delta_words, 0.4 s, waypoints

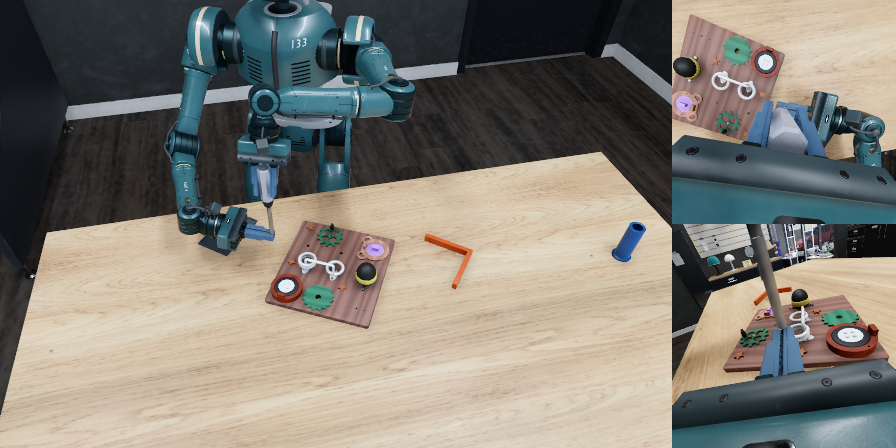R -175 952 892, 98 11 -16, -16 0 -99, 2. L -168 789 880, -5 94 -33, -99 0 15, 28. Base. Camera 1044, 0 72 70, 100 1 0

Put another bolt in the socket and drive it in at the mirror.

R up 3 tipright 1 close 2 L right 1 down 7 tipaway 0 close 27 B500500500
